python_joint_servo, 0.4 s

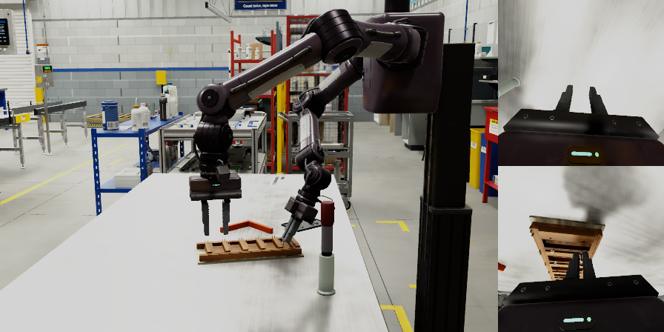R joints 51 16 -113 91 -21 -56 107, 368 47 813, 45 17 -88, -45 89 -5, 6. L joints 99 54 -133 66 -58 18 -149, 520 483 976, 0 0 -100, 97 26 0, 31. Torso joints 878. Base. Camera 348 1609 1336, 8 -98 -19, -100 -8 -1
right.servo_j([0.888, 0.286, -1.966, 1.588, -0.364, -0.969, 1.871])
right.gripper.move(0.006)
left.servo_j([1.722, 0.944, -2.316, 1.155, -1.020, 0.318, -2.609])
left.gripper.move(0.031)
torso.move(0.878)
base.move(0.000, 0.000, 0.000)

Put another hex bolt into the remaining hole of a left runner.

right.servo_j([0.885, 0.279, -1.976, 1.570, -0.347, -0.960, 1.864])
right.gripper.move(0.000)
left.servo_j([1.722, 0.944, -2.316, 1.155, -1.020, 0.319, -2.609])
